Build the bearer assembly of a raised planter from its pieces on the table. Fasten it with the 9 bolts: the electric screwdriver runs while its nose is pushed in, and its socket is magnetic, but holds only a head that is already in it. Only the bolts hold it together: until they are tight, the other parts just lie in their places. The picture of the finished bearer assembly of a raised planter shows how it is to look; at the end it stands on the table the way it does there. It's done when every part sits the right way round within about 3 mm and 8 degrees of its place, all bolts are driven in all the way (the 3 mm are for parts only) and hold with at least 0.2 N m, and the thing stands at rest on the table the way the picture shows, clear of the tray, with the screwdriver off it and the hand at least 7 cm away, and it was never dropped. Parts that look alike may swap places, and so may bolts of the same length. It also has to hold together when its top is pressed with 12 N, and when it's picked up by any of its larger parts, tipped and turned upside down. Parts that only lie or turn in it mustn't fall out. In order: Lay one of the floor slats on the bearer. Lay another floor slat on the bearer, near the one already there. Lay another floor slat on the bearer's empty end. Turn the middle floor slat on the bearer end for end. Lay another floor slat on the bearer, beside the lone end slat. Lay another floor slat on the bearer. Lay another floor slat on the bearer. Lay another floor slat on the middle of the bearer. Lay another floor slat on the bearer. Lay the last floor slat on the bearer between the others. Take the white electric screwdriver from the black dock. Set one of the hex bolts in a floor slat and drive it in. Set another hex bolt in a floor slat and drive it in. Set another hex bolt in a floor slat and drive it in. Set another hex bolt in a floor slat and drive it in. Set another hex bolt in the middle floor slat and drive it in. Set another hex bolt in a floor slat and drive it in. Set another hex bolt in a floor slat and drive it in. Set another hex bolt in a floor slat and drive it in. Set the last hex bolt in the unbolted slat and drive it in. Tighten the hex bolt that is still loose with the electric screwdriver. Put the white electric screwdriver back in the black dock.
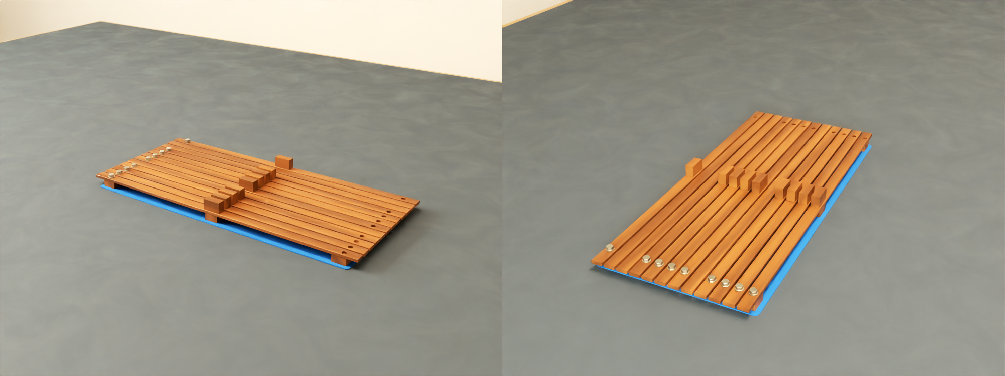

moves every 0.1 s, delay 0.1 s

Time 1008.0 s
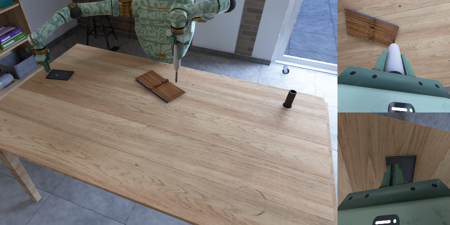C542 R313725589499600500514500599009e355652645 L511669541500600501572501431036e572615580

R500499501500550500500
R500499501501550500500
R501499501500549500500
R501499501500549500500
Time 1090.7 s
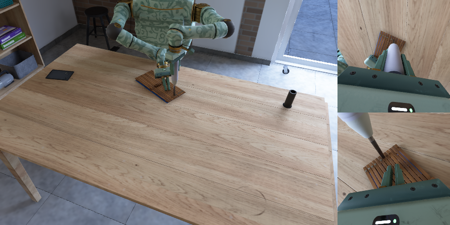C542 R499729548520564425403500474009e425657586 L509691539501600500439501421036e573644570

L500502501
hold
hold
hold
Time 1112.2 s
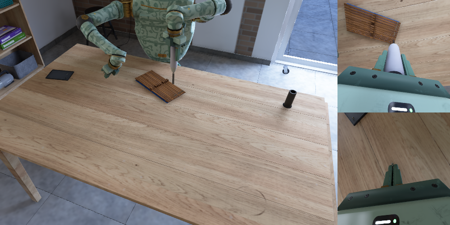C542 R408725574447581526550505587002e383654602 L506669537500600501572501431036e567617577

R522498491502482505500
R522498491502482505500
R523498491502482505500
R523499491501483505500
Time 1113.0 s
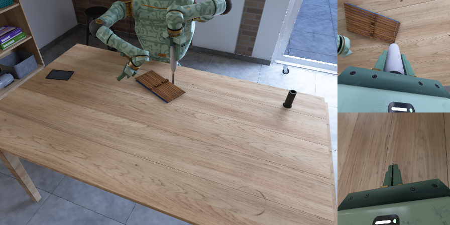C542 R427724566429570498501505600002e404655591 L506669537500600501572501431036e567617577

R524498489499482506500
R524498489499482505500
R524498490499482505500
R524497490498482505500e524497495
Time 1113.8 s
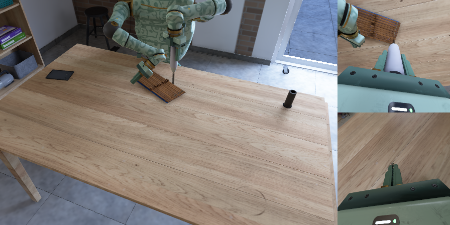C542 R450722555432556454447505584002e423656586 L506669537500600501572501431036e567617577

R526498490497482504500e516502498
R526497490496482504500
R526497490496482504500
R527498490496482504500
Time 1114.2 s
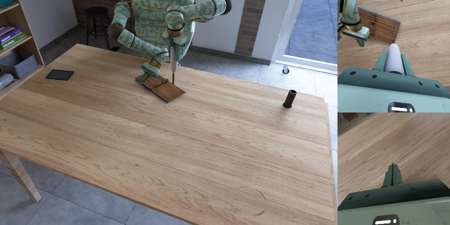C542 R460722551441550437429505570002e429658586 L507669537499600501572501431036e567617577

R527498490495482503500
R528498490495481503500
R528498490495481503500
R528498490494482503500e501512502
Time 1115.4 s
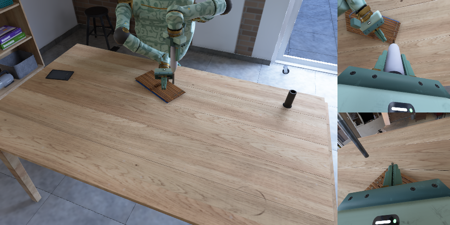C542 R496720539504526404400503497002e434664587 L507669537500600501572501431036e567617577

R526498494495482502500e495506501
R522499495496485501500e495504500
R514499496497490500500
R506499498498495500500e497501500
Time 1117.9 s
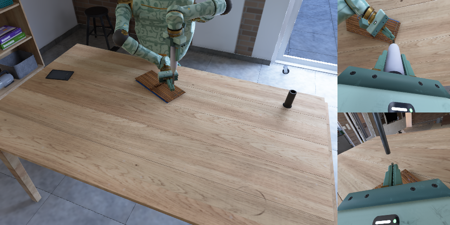C542 R506720537525520405403500475002e433667587 L506670537500600501572501431036e567618577

L499510501
L499508501
L499506501
R500498501 L500504501
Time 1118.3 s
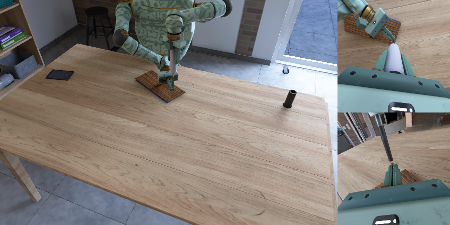C542 R506720537525520405403500475002e433667587 L506674538499600501572501431036e567620576

L500502501
L500500501500505500500
R500499501500500500500 L500500501500513500500
L501500501500518500500
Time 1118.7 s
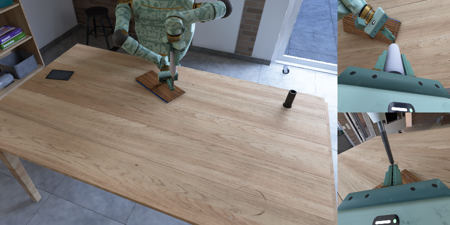C542 R506720537525520405403500475002e433667587 L506676537500600501569501427036e567621575

L501500501500520500500
L501499502500520500500
L500499503500519500500
R500498500 L499499503500519500500
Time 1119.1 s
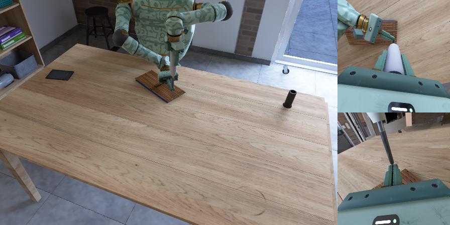C542 R506720537525520405403500475002e433667587 L506676538499600501545501411036e569624574

L498499502500520500500
L498499501500520500500
L498500500500519500500
L500500499500519500500
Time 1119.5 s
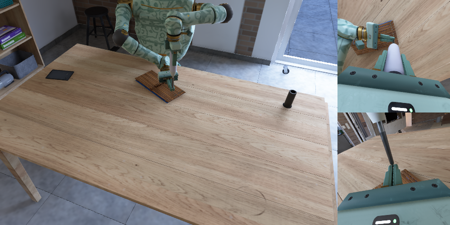C542 R506720537525521405403500475002e433667587 L506676538500600501517501401036e568627573

L501499499500519500500
L502499500500519500500
L502500502499520500500
L501500503499520500500
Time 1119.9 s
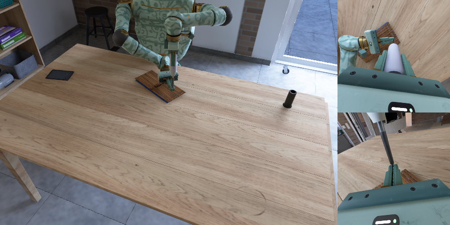C542 R506720537525521405403500475002e433667587 L506676537500600501488501401036e569630572

R500498501499500500500 L499500503500519500500
L498499502501519500500
L498500501501519500500
L499500500500520500500
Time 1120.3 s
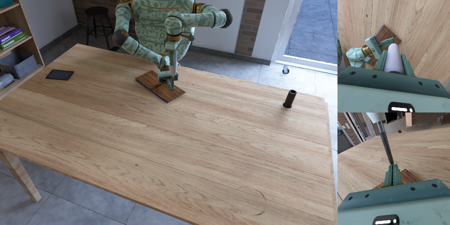C542 R506720537525520405403500475002e433667587 L506676538501600501460501409036e568633571

L500500500500520500500
L500499501500514500500
hold
hold
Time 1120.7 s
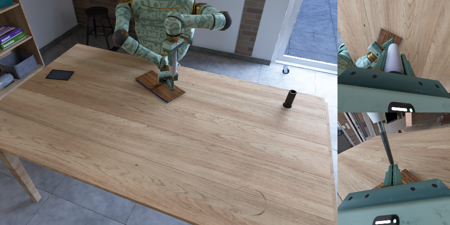C542 R506720537525520405403500475002e433667587 L506676537501600501439501421036e568634570

L500500501500500501500
hold
hold
L500499501500500500500
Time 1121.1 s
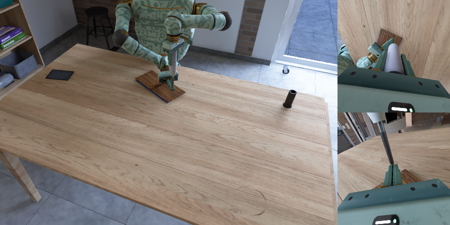C542 R506720537525520405403500475002e433667587 L506676537501600501439501421036e568635570

hold
L500500501
hold
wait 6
L500499501500493500500
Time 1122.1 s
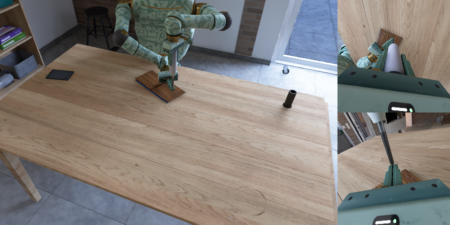C542 R506720537525521405403500475002e433667587 L506676537501600501439501421036e568635570

L500499500500485500500
L501499500500482500500
L502499501500481500500
L501499502500480500500
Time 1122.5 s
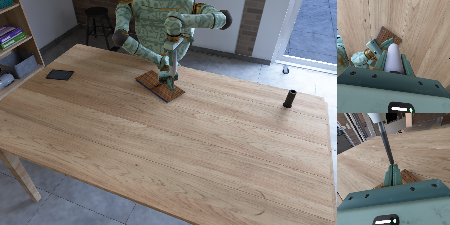C542 R506720537525520405403500475002e433667587 L506676537500600501460501408036e569632571

L500499502500480500500
L499499502500481499500
L498499501500481499500
L499499500500480500500
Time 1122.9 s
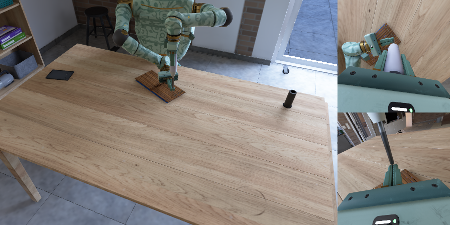C542 R506720537525520405403500475002e433667587 L506676537501600501492501400036e568629572

L499499499500480500500
L501499499500481500500
L501499500499481500500
L502499501499480500500
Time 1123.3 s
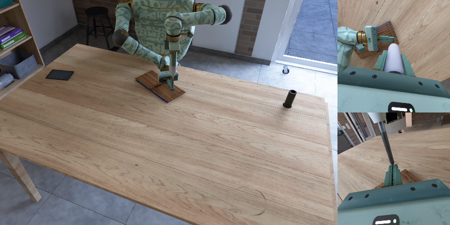C542 R506720537525520405403500475001e433667587 L506676537500600501522501402036e568627573

L502498502500480500500
L501499502500481500500
L499499503500481500500
L499499502500481499500
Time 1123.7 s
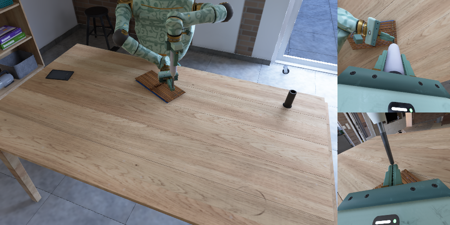C542 R506720537525520405403500475002e433667587 L506676537499600501546501411036e569624574

L499498501500481499500
L500498500500481500500
L500498500500481500500
L501499501500487500500
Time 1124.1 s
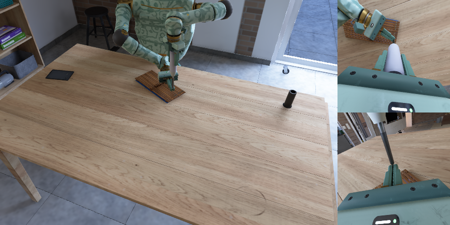C542 R506719537525520405403500475002e433667587 L506676537500600501569501428036e567621575

hold
L500498501500499500500
hold
hold
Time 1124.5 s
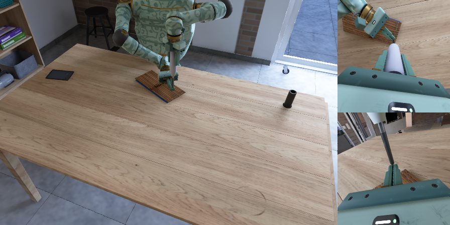C542 R506719537525520405403500475002e433667587 L506676537500600501573501431036e567621575

hold
hold
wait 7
L500499501500503500500
L501499500500511500500
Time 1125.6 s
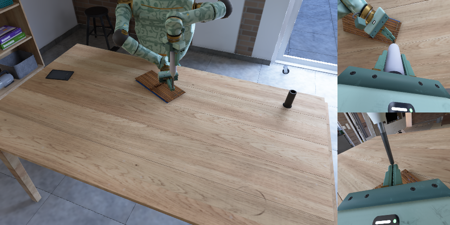C542 R506719537525520405403500475002e433667587 L506676537500600501571501430036e567621575

L501499500500517500500
L502499501500519500500
L501499502500519500500
L501499503500520500500
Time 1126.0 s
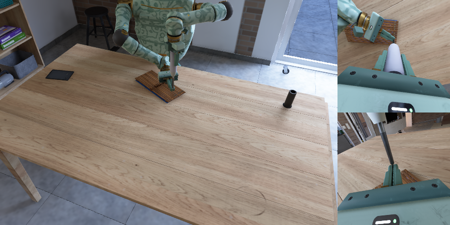C542 R506720537525520405403500475002e433667587 L507676537499600501547501412036e569624574

L499499503500520499500
L498499502500519499500
L498499501500519499500
L499499500501520500500
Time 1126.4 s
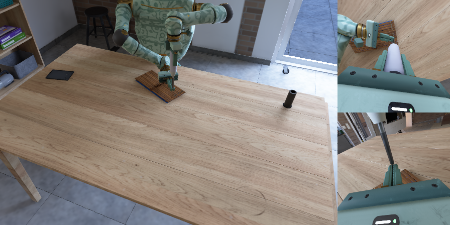C542 R506720537525520405403500475002e433667587 L506676538500600501523500403036e568626573

L500499499501520500500
L501499500500519500500
L501499501500519500500
L502499502500519500500
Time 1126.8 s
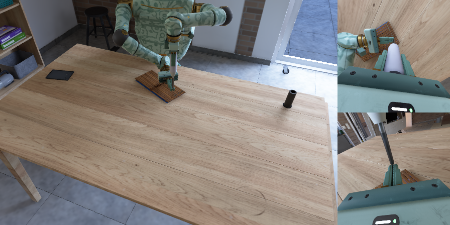C542 R506719537525520405403500475002e433667587 L506676537500600501490501401036e569630572

L501499502500520500500
L500498503500520500500
L499498502500519499500
L499498501500519499500
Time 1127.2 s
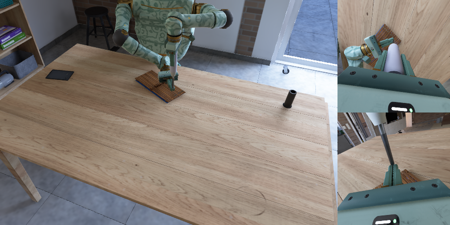C542 R506719537525520405403500475001e433667587 L506676537500600500465501406036e569632571

L499498501501519500500
L500498501500519500500
L500498501500517500500
hold
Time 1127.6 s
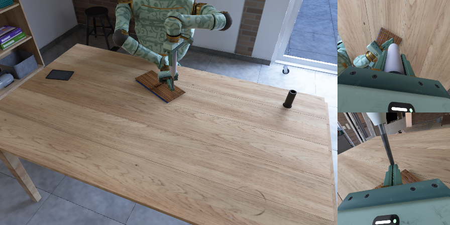C542 R506719537525520405403500475001e433667587 L506676537501600501439501420036e568635570

hold
L500498501500500500500
hold
hold
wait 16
